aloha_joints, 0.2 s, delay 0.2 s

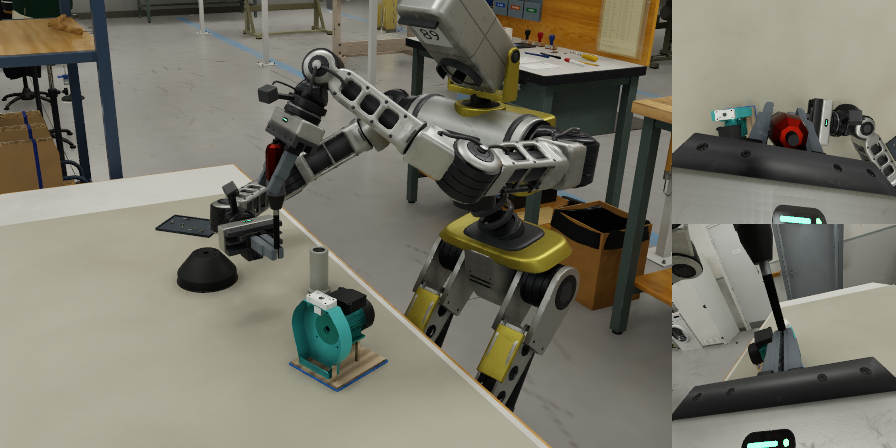R joints 49 37 -51 81 144 -49 96, 538 -48 173, 18 98 2, 98 -18 0, 3. L joints 96 1 -60 71 62 -101 46, 549 -42 306, 47 -12 -87, -26 -97 0, 30. Torso joints 314. Base. Camera 1278 920 724, -62 -68 -38, -74 67 1
[1.669, 0.024, -1.055, 1.239, 1.074, -1.765, 0.805, 0.27, 0.854, 0.639, -0.881, 1.405, 2.512, -0.850, 1.668, 0.03, 0.314, 0.000, 0.000, 0.000]

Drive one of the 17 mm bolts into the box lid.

[1.673, 0.023, -1.050, 1.233, 1.078, -1.766, 0.801, 0.18, 0.856, 0.632, -0.876, 1.395, 2.523, -0.864, 1.662, 0.05, 0.314, 0.000, 0.000, 0.000]
